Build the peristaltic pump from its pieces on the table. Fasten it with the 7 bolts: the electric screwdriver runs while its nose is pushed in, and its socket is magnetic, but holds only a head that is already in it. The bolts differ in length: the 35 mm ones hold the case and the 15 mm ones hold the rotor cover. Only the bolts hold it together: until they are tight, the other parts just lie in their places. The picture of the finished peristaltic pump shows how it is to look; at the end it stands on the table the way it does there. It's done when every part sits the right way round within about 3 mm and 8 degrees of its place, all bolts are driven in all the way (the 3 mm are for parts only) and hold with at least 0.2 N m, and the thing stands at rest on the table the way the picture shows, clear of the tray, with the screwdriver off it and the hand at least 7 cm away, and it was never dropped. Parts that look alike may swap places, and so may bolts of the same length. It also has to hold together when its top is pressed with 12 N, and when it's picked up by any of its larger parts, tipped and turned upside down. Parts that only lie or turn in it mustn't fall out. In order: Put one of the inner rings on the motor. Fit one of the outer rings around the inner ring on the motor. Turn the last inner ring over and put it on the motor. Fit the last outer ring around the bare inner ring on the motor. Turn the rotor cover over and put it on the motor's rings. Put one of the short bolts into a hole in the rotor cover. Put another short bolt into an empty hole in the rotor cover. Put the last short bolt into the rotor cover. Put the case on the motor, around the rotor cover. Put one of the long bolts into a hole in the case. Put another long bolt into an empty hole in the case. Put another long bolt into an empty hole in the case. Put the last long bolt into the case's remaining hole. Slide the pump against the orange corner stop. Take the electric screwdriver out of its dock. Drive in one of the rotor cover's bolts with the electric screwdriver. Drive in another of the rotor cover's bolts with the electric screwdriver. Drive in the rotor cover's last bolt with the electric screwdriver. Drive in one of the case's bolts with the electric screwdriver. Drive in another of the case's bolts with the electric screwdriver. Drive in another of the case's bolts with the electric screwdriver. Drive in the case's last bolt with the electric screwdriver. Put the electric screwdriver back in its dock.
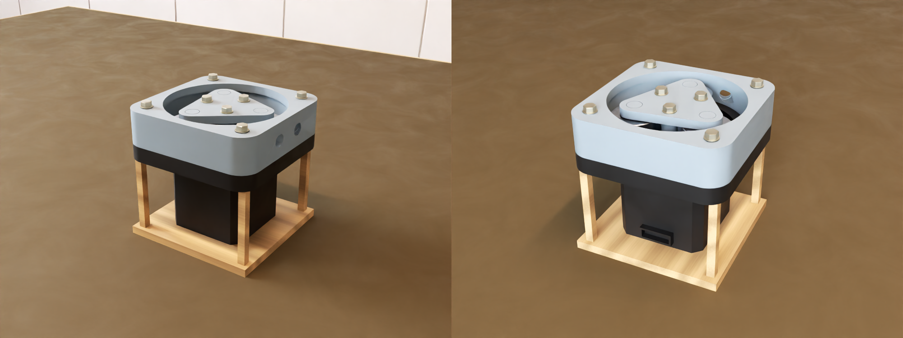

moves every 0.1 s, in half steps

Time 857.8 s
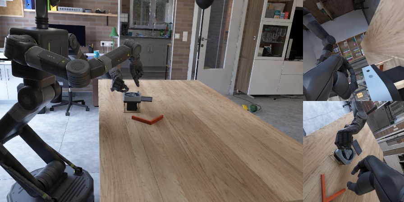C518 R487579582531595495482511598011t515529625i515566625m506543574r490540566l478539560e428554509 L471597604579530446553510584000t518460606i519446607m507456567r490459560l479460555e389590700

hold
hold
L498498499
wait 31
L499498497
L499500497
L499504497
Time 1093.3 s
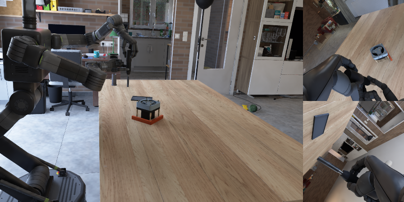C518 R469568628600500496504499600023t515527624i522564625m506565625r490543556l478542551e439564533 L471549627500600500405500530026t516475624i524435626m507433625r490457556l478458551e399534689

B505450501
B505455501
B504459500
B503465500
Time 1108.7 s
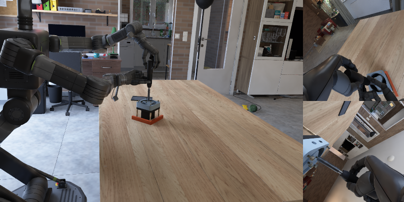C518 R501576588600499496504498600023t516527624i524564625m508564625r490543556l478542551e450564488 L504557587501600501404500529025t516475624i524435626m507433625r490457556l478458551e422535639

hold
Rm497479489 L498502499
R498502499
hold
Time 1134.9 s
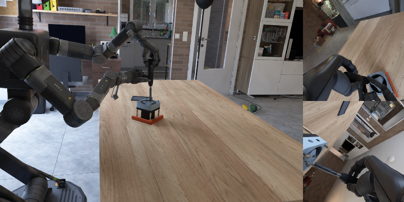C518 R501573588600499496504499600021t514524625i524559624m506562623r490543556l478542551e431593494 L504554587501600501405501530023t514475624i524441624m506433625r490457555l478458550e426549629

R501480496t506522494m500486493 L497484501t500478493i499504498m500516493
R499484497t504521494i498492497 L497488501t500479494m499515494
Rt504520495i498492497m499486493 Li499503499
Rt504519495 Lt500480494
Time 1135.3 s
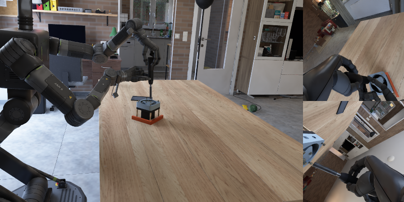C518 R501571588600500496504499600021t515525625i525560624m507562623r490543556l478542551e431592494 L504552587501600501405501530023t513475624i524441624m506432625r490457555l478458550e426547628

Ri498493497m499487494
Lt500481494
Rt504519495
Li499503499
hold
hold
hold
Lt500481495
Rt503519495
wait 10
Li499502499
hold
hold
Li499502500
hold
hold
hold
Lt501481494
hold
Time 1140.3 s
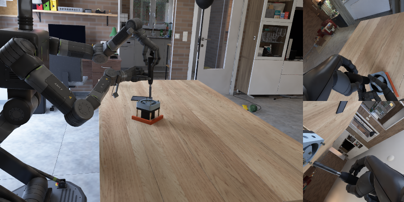C518 R502571588600499496504498600034t514520625i524567625m507569624r490542557l478541552e431592494 L504552587501600501404501530024t514475624i523440624m506433625r490457556l478458550e426547628

Ri499512501m500513502l500498505
Rt500499499i499505500m500506501r500499506
Rm499500500
Rm500498500r500499505l501500502
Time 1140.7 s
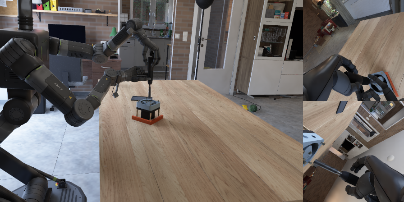C518 R502571588600499496504498600044t515518624i523575625m506577625r490541563l478539556e431592494 L504552587501600501404500530024t514475624i523440624m506433625r490457556l478458550e426547628

R498498499498500499500m500498500r500500502
R498496499r500500502l500500502
R502496497494500498500l500500502
R503494495491500496500
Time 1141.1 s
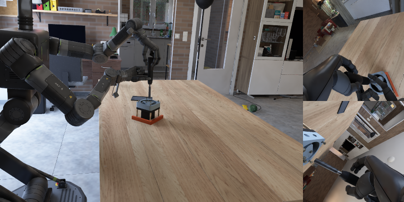C518 R502571588600499496504500600043t515518624i523575625m506575625r490540566l479539558e432592494 L504552587501600501404500530024t514475624i523440624m506433625r490457556l478458550e426547628

R506494495487500494500t500501500
R506494495486500495500
R506494495488500496500
R502494497
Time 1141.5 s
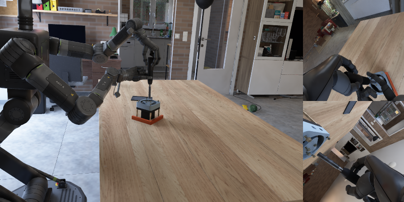C518 R504570587600495496504510599042t515518624i523575625m506575625r490540566l479539559e435589493 L504552587501600501404501530024t514475624i523440624m506433625r490457556l478458550e426547628

R499496497498500499500
R498496499
Rt500503500i500497500m500496500
Rt500504500i500496500m500495500
Rm500495500
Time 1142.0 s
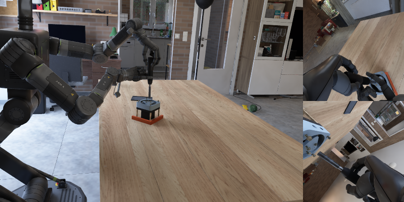C518 R504570587600495496504510599037t515521624i523573625m506572625r490540566l479539559e435588493 L504552587501600501404501530024t514475624i523440624m506433625r490457556l478458550e426547628

Rt500504500i500496500m500495500
Ri500496500m500495500
Rt500503500m500495500
Rt500503500i500496500m500500499
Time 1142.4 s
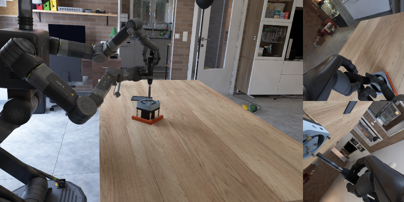C518 R504570587600495496504510599028t515525624i523568625m507567626r490540566l479539559e435588493 L504552587501600501404501530024t514475624i523440624m506432625r490457556l478458550e426547628

Rt500503500
Rt500503500i500496500 Li500502500
Rt500504500i500501500m500501500
Rt500502500i500499500m500499500
Rt501512497i499494499m500494499r500500498l500500499
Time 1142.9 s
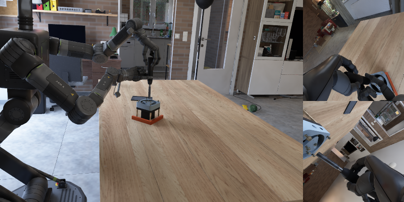C518 R504570587600495496504510599026t515527624i524568625m507569625r490540566l479539559e435588493 L504552587501600501404501530024t514475624i524440625m506432625r490457556l478458550e426547628

Rt502521493i498487496m499489496r500500497l500500497
Rt502526490i498485495m499488495l501500497
Rr500500497 L498496499i499501499
Rt502525491i499486496m500488496r500500497l501501498
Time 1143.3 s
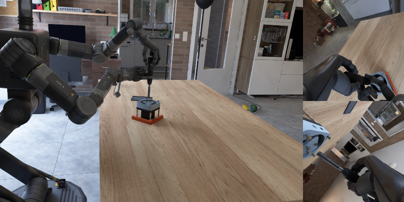C518 R504570587600495496504510599021t515530623i523565625m506566624r490540563l479539556e435588493 L504552587501600501405500530024t514475624i524440625m506432625r490457556l478458550e426547628

Rl500500498
Rr500500497l500500498
Rl500500498
Rr500501497l500501498
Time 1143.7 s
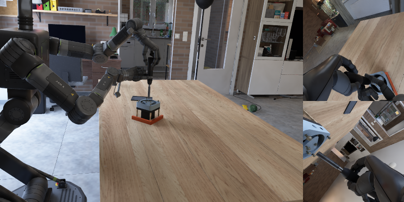C518 R504570587600495496504510599021t515530624i524565625m507566625r490540560l479539554e435588493 L504552587501600501405500530024t514475624i524440624m506432625r490457556l478458550e426547628

Rl500501498
Rr500501498
Rl500501499
Rr499501498
Rl500501499
Rr500501499
hold
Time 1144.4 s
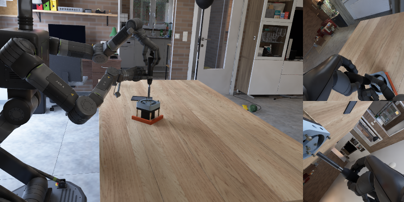C518 R504570587600495496504510599021t516530624i524565625m507566625r490543556l478542551e435588493 L504552587501600501405500530024t514475624i524440625m506432625r490457556l478458550e426547628

Rr500501500
Li500501500
hold
hold
hold
Rt503525491
hold
Ri498485495
hold
hold
hold
hold
hold
Lt501481494
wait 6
Lm499516493
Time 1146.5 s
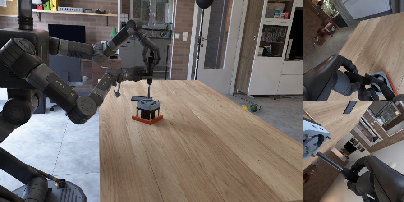C518 R504570587600495496504510599021t516530624i524565625m507566624r490543556l478542551e435588493 L504552587501600501405500530024t514475624i524440625m506432625r490457556l478458550e426547628

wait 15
Lt500482495
hold
Rt502525491
hold
hold
hold
hold
hold
hold
hold
hold
Ri497485495
hold
hold
hold
hold
hold
hold
hold
hold
hold
Lt499482495
hold
hold
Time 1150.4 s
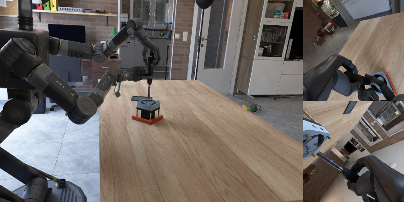C518 R504570587600495496504510599021t516530624i523565625m507566624r490543556l478542551e435588492 L504552587501600501405500530024t514475624i524440625m505432625r490457556l478458550e426547628

Lt500483496m500514494
Lt500492499m500507498
Lt500501500i500499500m500499500
hold
Lt500501499i500498500m500498499
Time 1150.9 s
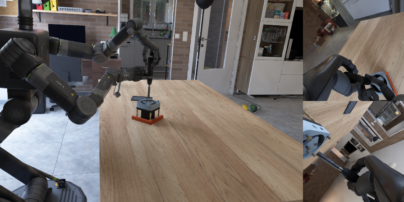C518 R504570587600495496504510599021t515530624i523565625m507566625r490543556l478542551e435588493 L504552587501600501405501530027t514477624i524439625m505431626r490457556l478458550e426547628

Lt500502500i500497500m500498500
Lt500503500i500496500m500496500
Lt501508500i500486501m500492500r500501504l500502504
Lt501508500i500486501l500501503
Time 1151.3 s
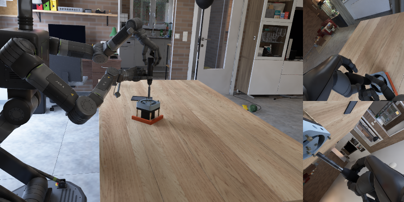C518 R504570587600495496504510599021t516530624i523565625m507566625r490543556l478542551e435589493 L504552587501600501404501530036t514481624i524433625m505426626r490458556l478459551e426547628

Lt501505500m501496500r500502507l501502505
Rt502525491 Lt500501500r500501504l500501502
Li500498500r500500504
Lt500499500r500500502l500500502
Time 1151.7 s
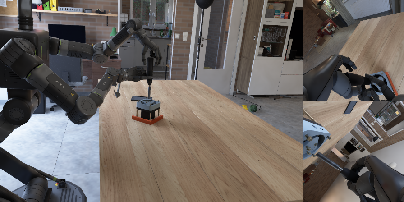C518 R504570587600495496504510599021t516530624i523565625m507566625r490543556l478542551e435589493 L504552587501600501404501530048t515485624i524422626m506422625r490459563l478460555e426547628

L497500501497500501500r500500502
Lr500500502
L498500506492498502500r500500502l500500502
L499500509487498501500r500501502
